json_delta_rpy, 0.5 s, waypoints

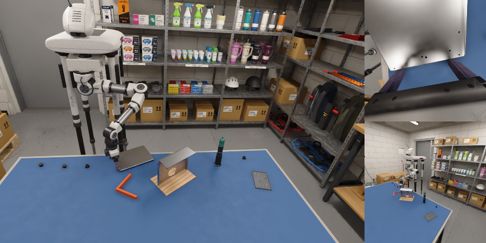R 573 181 775, 0 0 -100, 91 42 0, 110. Base. Camera 1642 414 1700, -85 15 -50, 14 99 7

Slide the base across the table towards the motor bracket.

{"arm": {"position": {"x": -42.6, "y": 65.9, "z": 4.4}, "rotation": {"roll": 0.2, "pitch": 0.0, "yaw": -8.2}}}
